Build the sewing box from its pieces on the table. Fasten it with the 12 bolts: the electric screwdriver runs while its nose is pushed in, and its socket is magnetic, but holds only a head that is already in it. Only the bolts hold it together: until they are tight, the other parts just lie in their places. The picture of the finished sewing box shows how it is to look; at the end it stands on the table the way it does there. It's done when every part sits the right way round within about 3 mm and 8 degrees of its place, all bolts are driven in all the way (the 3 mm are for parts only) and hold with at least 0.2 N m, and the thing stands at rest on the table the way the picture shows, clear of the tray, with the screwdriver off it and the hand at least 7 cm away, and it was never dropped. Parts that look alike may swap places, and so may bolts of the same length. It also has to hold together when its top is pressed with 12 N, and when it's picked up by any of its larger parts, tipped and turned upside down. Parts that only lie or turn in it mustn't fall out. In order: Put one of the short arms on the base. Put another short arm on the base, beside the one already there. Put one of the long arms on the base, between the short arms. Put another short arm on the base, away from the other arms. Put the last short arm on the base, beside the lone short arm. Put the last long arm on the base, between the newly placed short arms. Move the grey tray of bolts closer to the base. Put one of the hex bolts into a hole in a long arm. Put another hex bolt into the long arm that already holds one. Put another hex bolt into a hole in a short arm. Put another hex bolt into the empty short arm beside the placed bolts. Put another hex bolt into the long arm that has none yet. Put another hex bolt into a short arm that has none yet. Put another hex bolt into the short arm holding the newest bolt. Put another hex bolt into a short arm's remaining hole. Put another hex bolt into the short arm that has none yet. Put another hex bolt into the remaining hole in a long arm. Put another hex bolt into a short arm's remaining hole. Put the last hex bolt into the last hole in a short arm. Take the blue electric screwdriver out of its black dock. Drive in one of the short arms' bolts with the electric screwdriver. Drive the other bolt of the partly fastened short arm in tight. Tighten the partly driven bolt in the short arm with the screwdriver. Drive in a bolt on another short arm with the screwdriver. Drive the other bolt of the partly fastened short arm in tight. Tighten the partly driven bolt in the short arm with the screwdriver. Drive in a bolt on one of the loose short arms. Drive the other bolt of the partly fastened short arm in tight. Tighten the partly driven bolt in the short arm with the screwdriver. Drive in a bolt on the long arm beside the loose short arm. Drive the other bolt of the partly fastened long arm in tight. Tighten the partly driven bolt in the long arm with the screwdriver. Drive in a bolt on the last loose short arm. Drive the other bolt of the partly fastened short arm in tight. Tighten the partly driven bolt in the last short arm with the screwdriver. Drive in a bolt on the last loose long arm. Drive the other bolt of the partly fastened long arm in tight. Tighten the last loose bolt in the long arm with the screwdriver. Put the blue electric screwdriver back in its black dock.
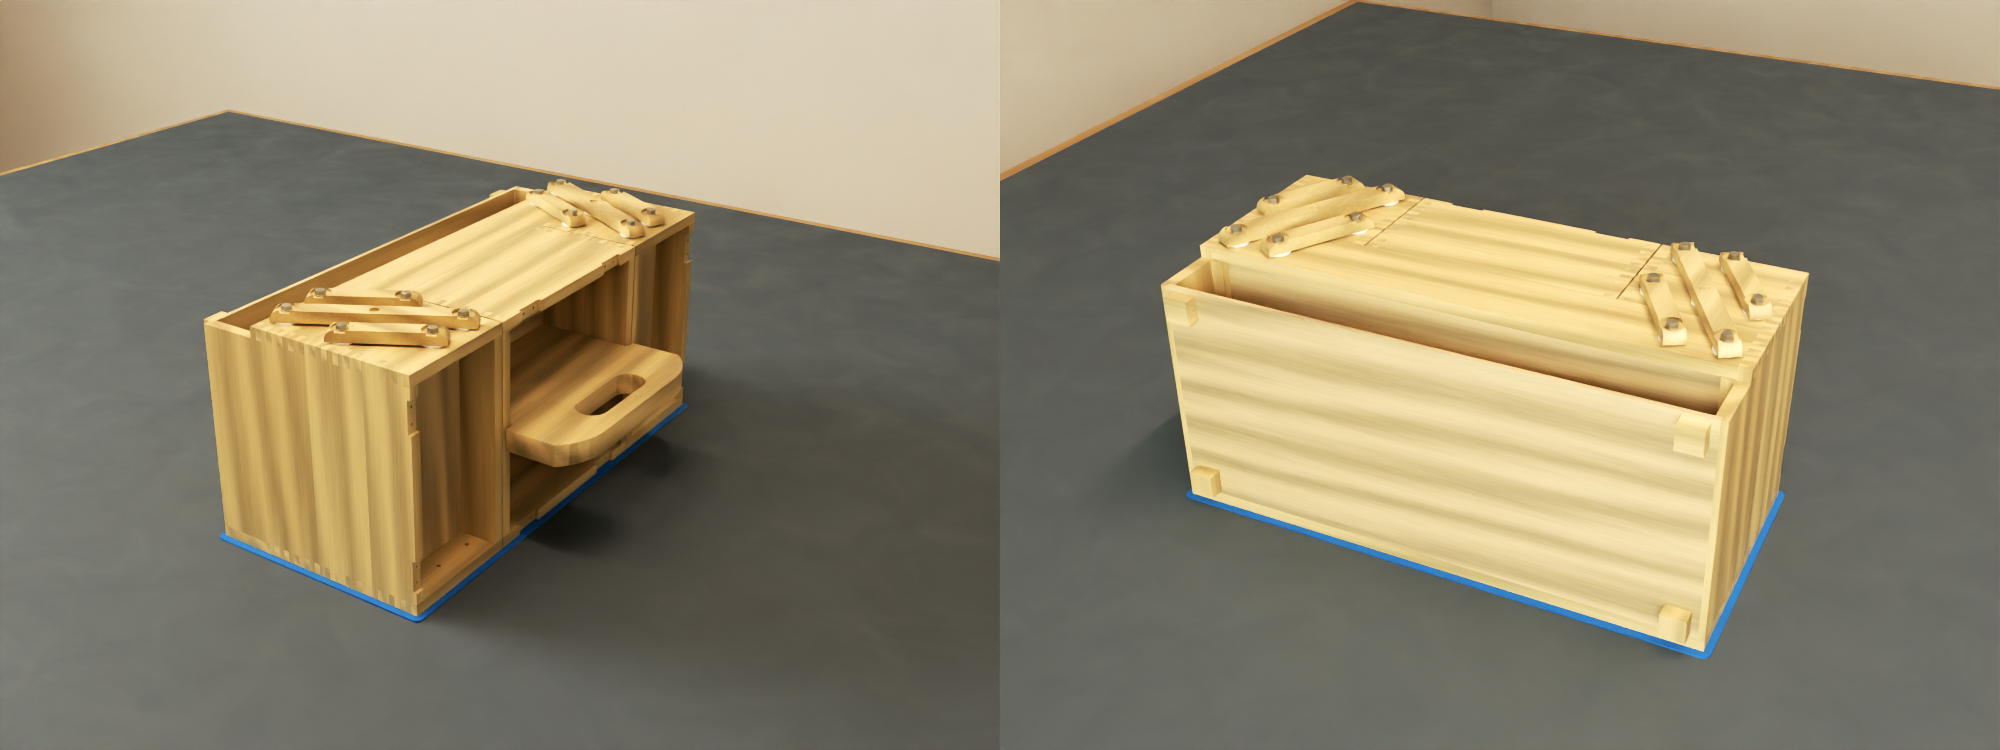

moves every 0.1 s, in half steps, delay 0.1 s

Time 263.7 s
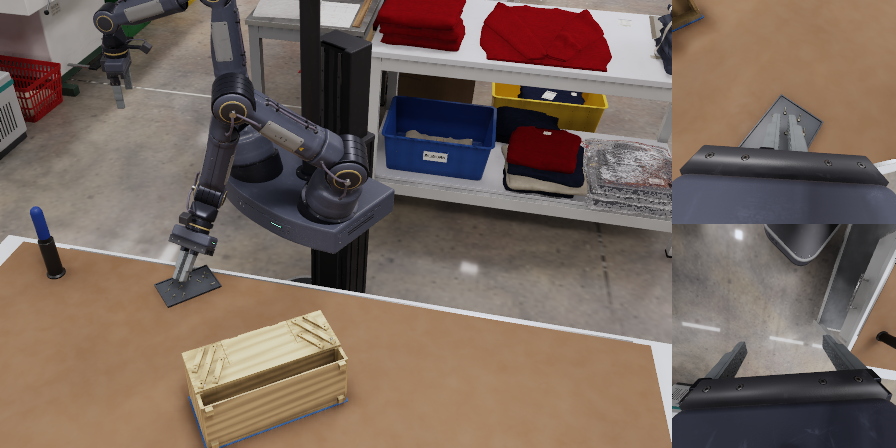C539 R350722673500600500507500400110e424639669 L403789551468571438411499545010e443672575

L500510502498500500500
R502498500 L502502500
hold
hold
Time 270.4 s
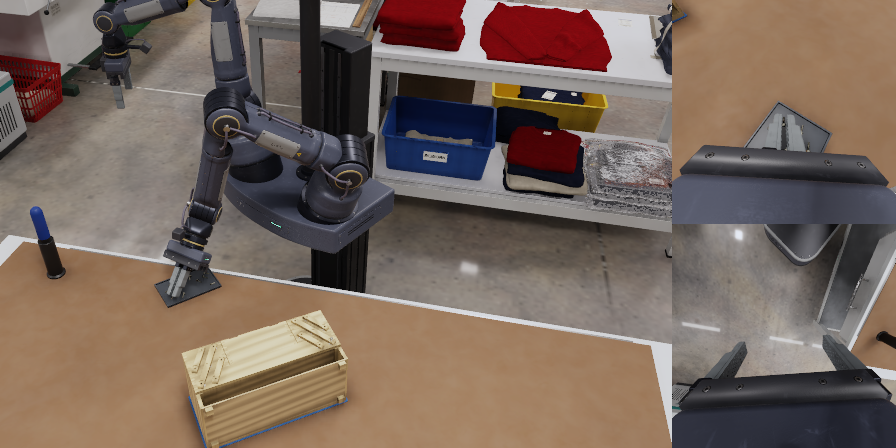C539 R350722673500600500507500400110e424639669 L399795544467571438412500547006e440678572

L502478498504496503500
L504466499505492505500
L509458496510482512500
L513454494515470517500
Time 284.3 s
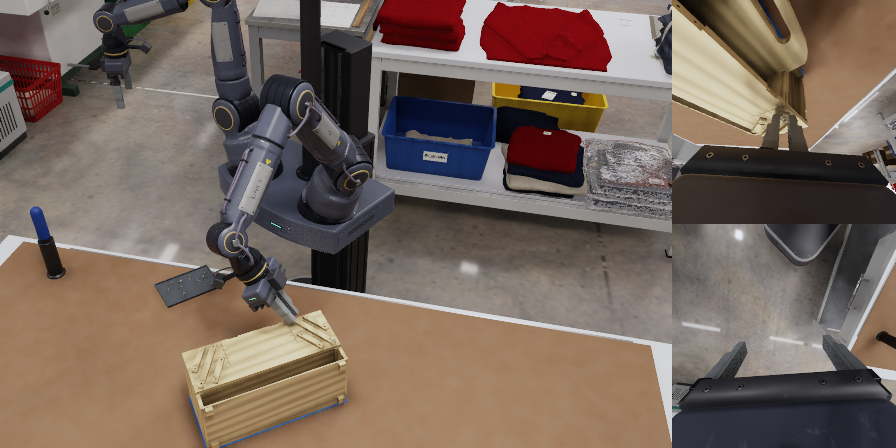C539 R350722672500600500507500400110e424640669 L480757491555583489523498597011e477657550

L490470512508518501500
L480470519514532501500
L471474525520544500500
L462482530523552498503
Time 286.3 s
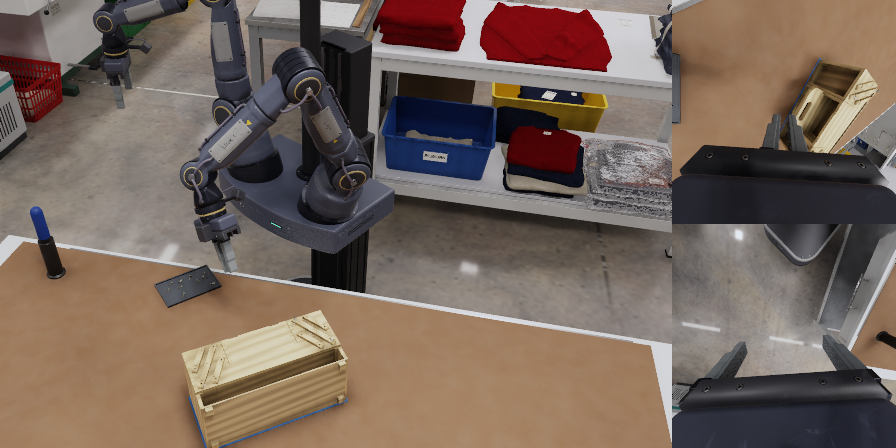C539 R350722673500600500507500400110e424639669 L441754525527587458558451435010e481650561

L461518538508560481500
L463518536508560479500
L463520534506560477500
L461520534504560476500
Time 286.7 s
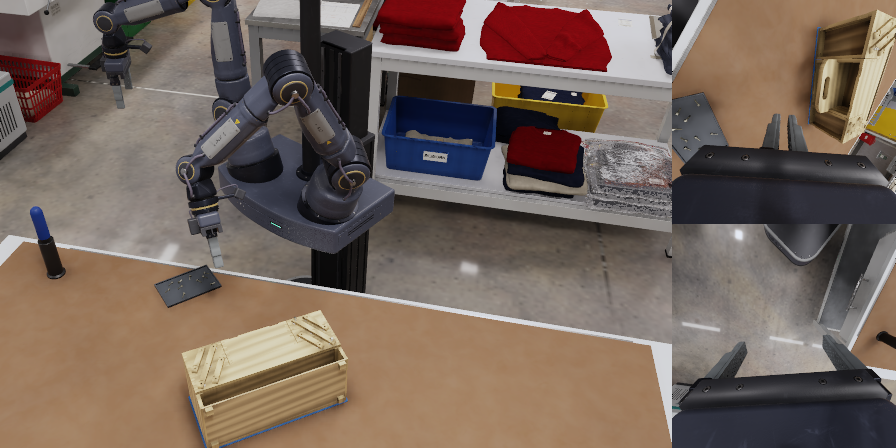C539 R350722673500600500507500400110e424639669 L432758533521585452516449416010e475652562

L464522532502558476500
L464522532500558476500
L464524530500558476500
L464526528499558473500
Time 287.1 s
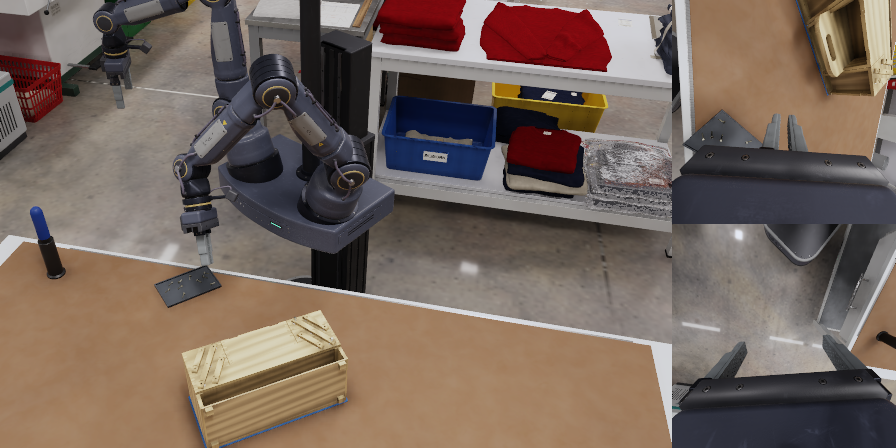C539 R350722673500600500507500400110e424639669 L424763540514583445469451418010e466655564

L468528529497556471500
L470530531497556471500
L471530527497556471500
L469532527496556469500
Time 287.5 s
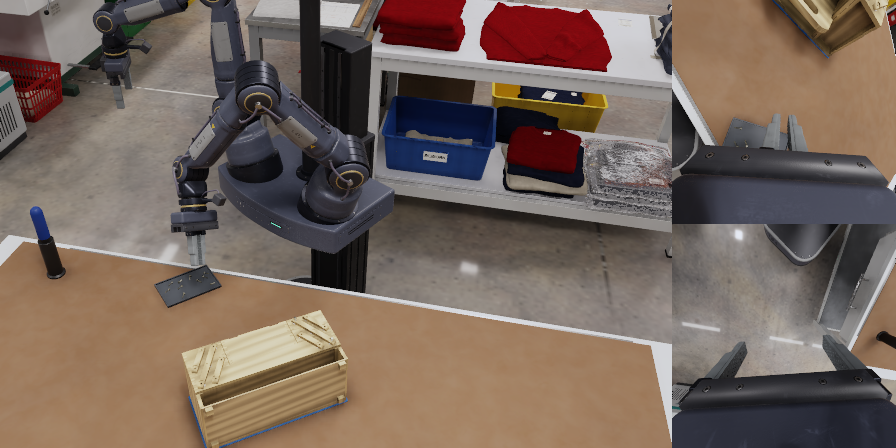C539 R349722673500600500507500400110e424639669 L417770546507579439429461441010e457661567

L469534525494554468500
L471538523492554468500
L476542520492552468500
L478544518492550466500
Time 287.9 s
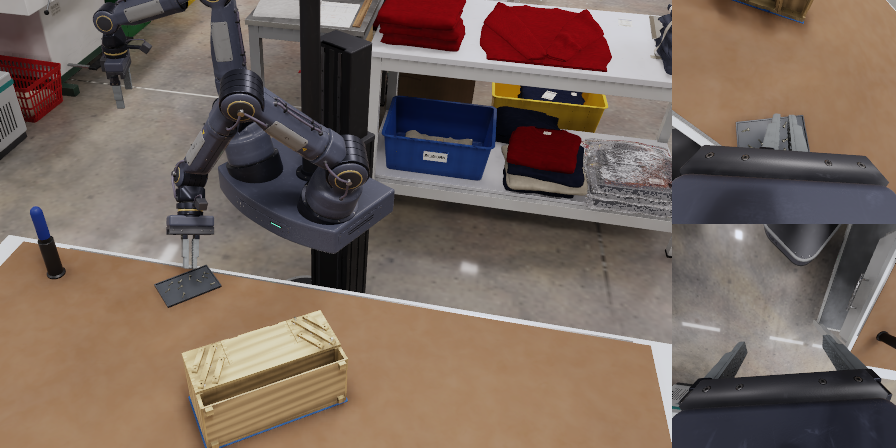C539 R349722673500600500507500400110e424639669 L411778551500575433405480477010e448668571

L481544515492546468500
L486542512493538474500e465540512
L491534506495526485500
L495528505496516491500
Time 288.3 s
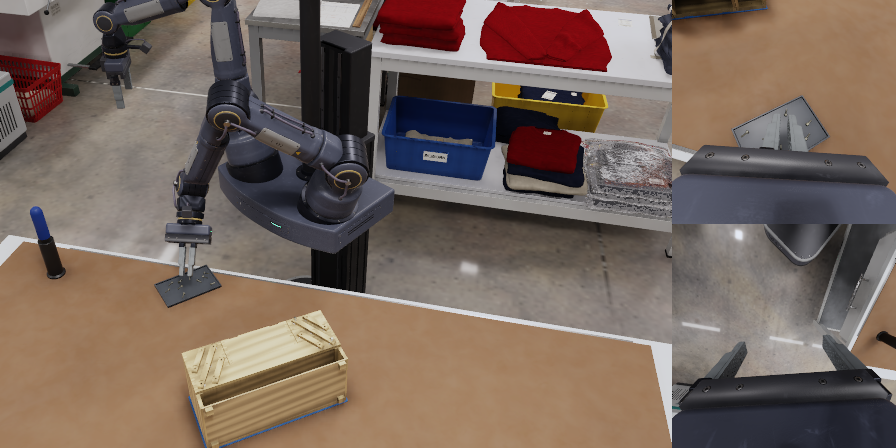C539 R349722673500600500507500400110e424639669 L407787553496571430400498505010e440676574

L499518504499508496500
L502510502500502498500
hold
L502500498
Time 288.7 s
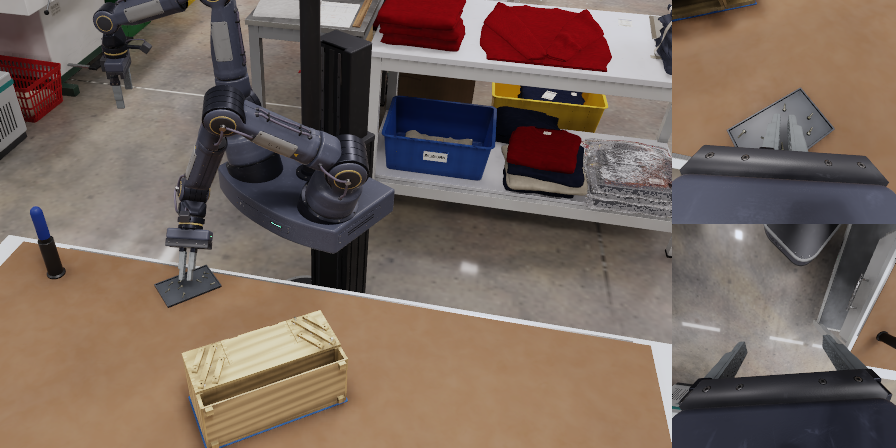C539 R350722673500600500507500400110e424639669 L407790554495571430400501508010e439678575

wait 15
L502500498
L501502496
L501504486500502500500
L500504478
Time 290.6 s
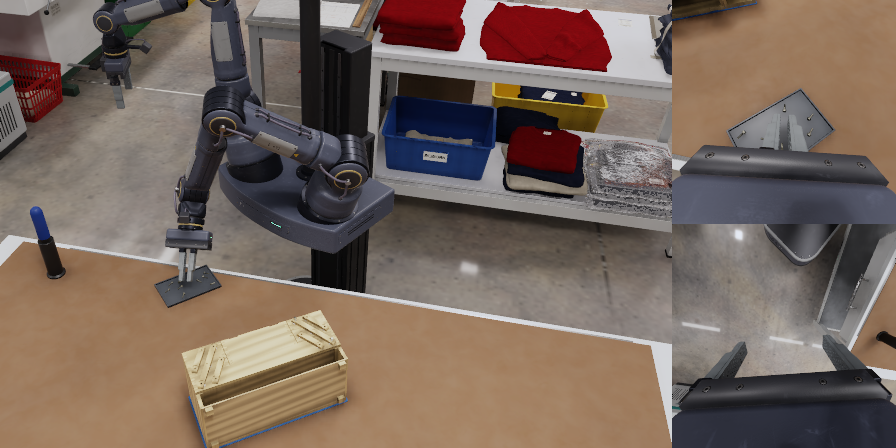C539 R350722673500600500507500400110e424639669 L406791553495571430400501508010e438679575

L501504474500502502500
L501506474500502502500
L500508480
L501508486500502500500
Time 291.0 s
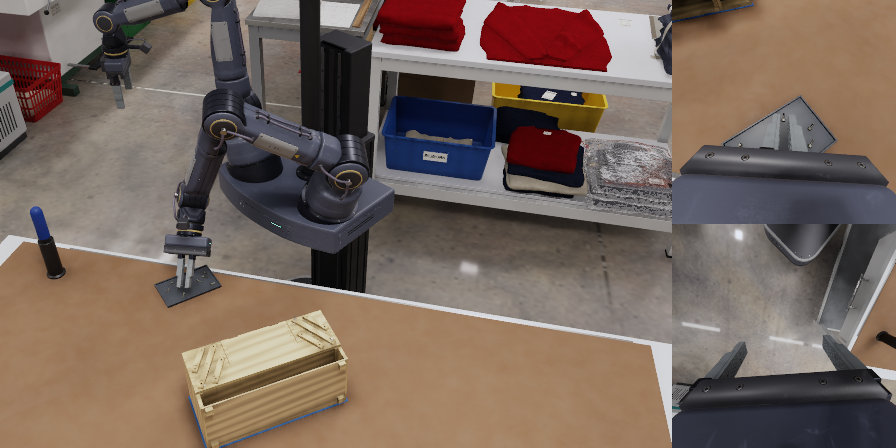C539 R350722673500600500507500400110e424639669 L406792547493571430400500510010e439680572

L501508492
L503510496
L502508498
L502504500
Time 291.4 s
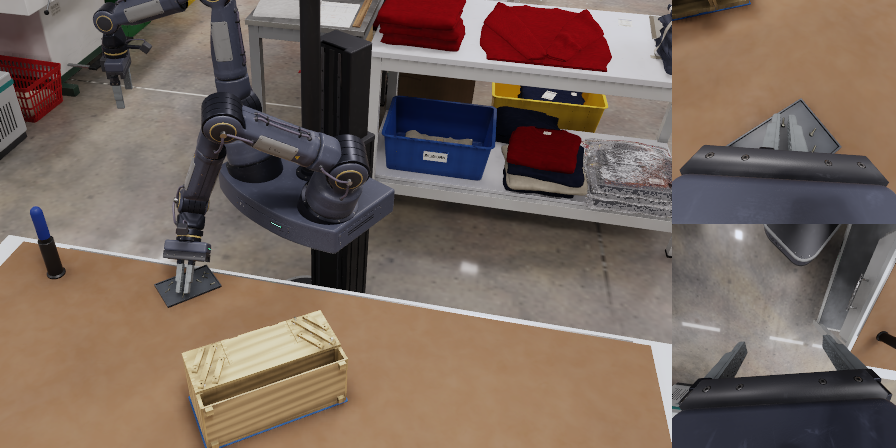C539 R350722673500600500507500400110e424639669 L406794546493571430401500510010e438681572

hold
L502500500
L502500500500500500490
hold
hold
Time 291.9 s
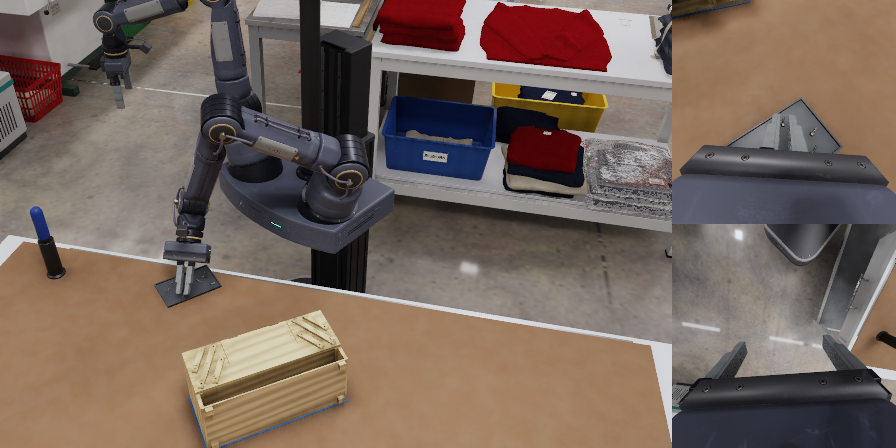C539 R350722673500600500507500400110e424639669 L406795546493571430401500510010e438682572

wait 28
L502498500
L502494500
L504486501500498502500
L506474499501496504500
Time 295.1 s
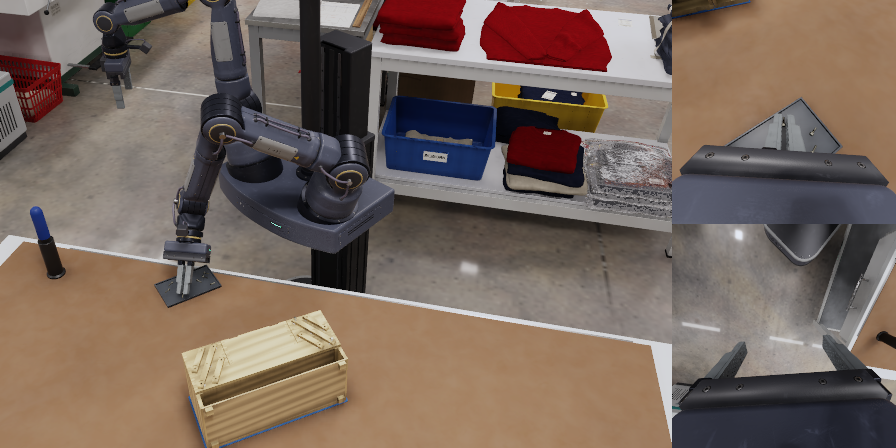C539 R349722673500600500507500400110e424639669 L406794546493571430401500510006e438681572

L507460497502488509500
L510450492505478515500
L516444491508468524500
L521442487509458530500
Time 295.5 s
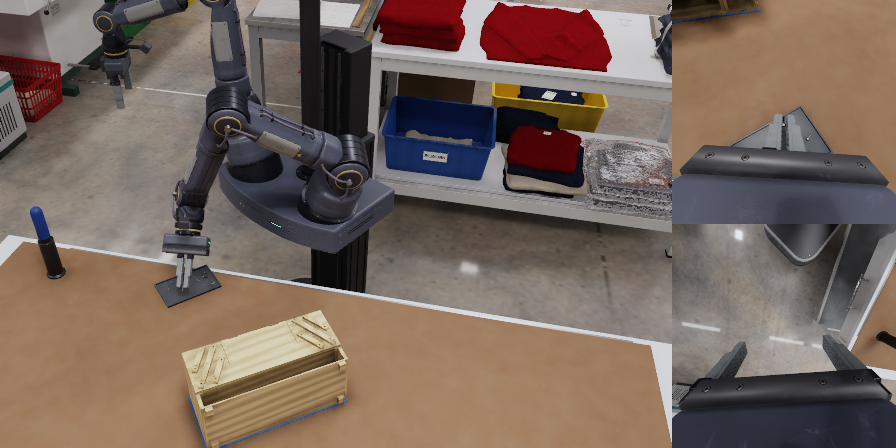C539 R349722673500600500507500400110e424639669 L407785545495572431400491498006e445673569

L523444486508452532500
L528448483508450532500
L530450479508448534500
L531450475508446534500
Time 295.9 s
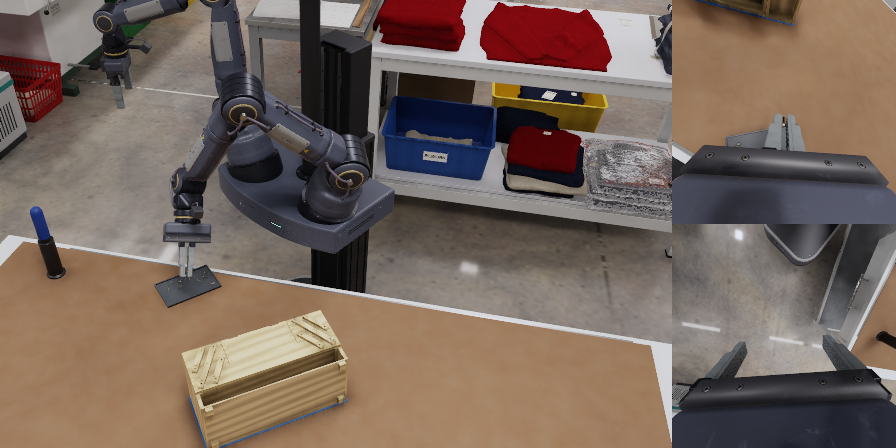C539 R350722673500600500507500400110e424639669 L412774542501576435412470464006e455663566

L533452474506446532500
L536454472505446529500
L536456472503446529500
L536460470503444529500e548478482
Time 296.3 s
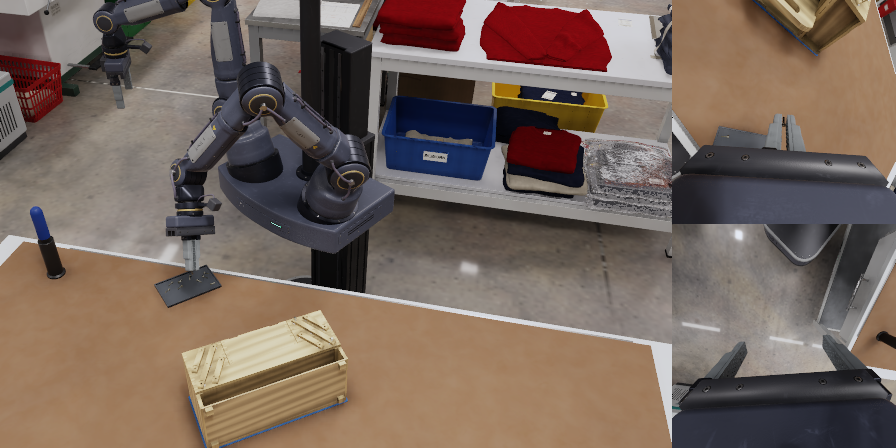C539 R350722673500600500507500400110e424639669 L417765537506580440438456435006e463658563

L538464468503444529500
L541464467501444529500
L545464467499442526500
L547466468497442526500
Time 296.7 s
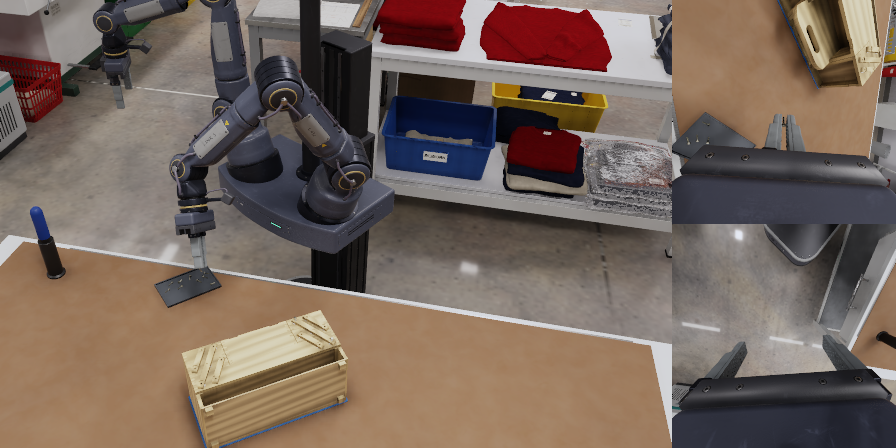C539 R350722673500600500507500400110e424639669 L426756529514583446485448416006e475652560

L547468466498442524500
L547470466498442524500
L545474464496442524500
L550476462492442521500
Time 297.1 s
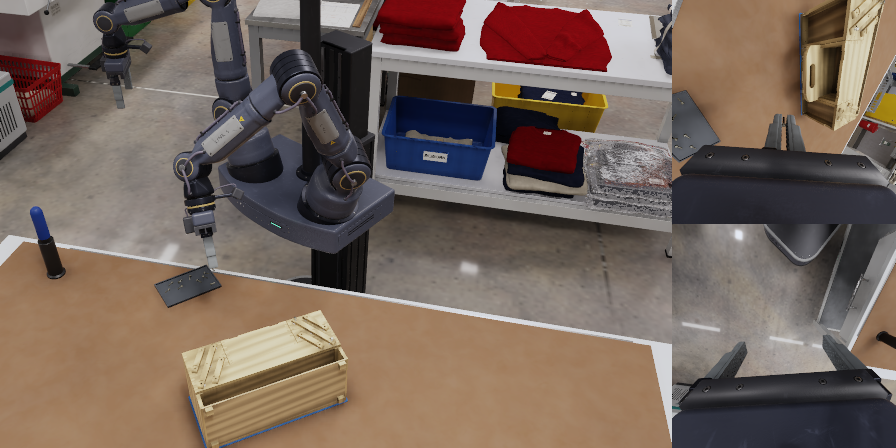C539 R350722673500600500507500400110e424639669 L435750522521585452531448420006e484649560

L550478462492442519500
L550478462492440519500
L548482462491440519500
L550486462489440518500
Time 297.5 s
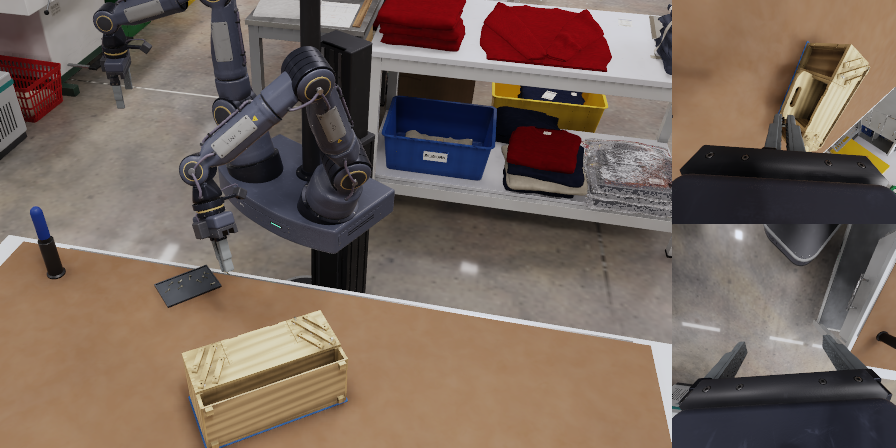C539 R350722673500600500507500400110e424639669 L444746515527586457564451441006e488648559

L550486462487442518500
L552488463487442516500
L552490461487440514500
L552492461485440514500
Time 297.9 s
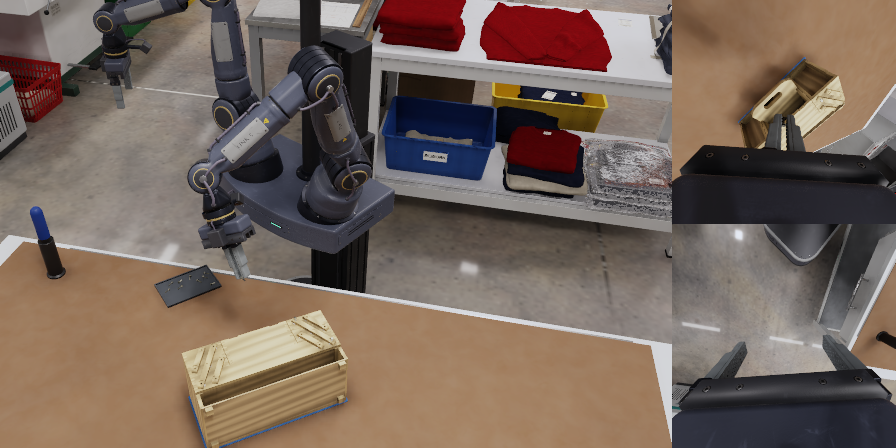C539 R350722673500600500507500400110e424639669 L455743505534587464589458484006e491648558

L550494460483440513500
L550496462482442511500
L547500464482442511500
L550504462480442511500
